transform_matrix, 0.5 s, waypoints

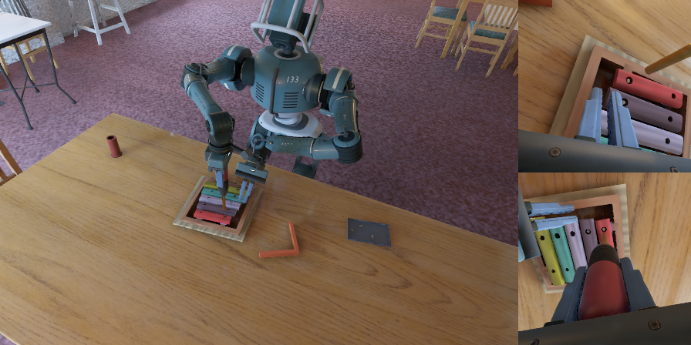R 554 10 992, 0 -2 -100, 97 26 -1, 35. L 486 47 852, 67 0 -74, 25 -94 23, 8. Base. Camera 1203 427 1718, -67 -30 -67, -43 90 3
right matrix: -0.260 0.966 -0.003 0.554 0.965 0.260 -0.016 0.010 -0.014 -0.007 -1.000 0.992; gripper: 0.035
left matrix: 0.697 0.252 0.672 0.486 0.341 -0.940 -0.001 0.047 0.631 0.230 -0.741 0.852; gripper: 0.008
base: 0.000 0.000 0.000

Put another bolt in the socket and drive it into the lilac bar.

right matrix: -0.260 0.966 -0.003 0.554 0.966 0.260 -0.016 0.009 -0.015 -0.008 -1.000 0.993; gripper: 0.000
left matrix: 0.793 0.534 0.294 0.438 0.592 -0.790 -0.161 0.210 0.146 0.302 -0.942 0.844; gripper: 0.009
